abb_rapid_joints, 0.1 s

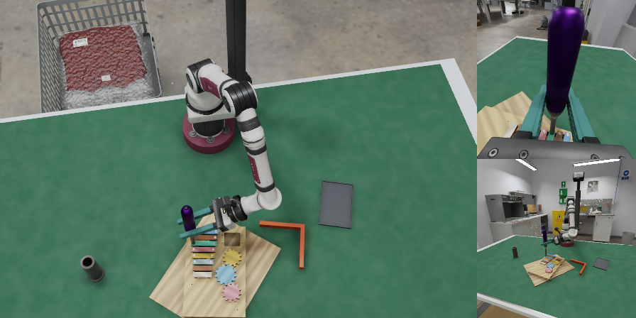R joints -17 47 105 -97 94 -56, 391 -114 154, 5 -93 -35, -100 -5 0, 31. Camera 978 -49 1504, -50 7 -87, 16 99 -1
MoveAbsJ [-16.8,46.9,105.1,-96.6,93.6,-56.3], vmax, fine, tool0;
g_MoveTo 30.5;

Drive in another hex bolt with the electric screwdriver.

MoveAbsJ [-16.8,46.5,105.2,-96.6,93.8,-56.7], vmax, fine, tool0;
g_MoveTo 0.0;
